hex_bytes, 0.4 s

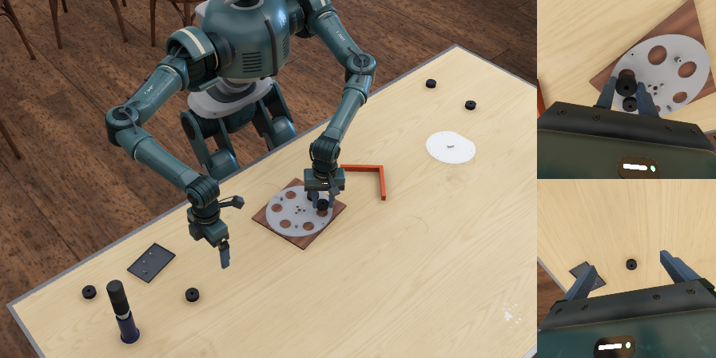R -176 1291 1043, 0 100 0, 63 0 -77, 110. L 123 1381 1277, 0 100 0, -100 0 -1, 35. Base. Camera 1432, -2 71 71, 100 2 0

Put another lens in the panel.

800800800800800800000804802826800800800FD3800800800
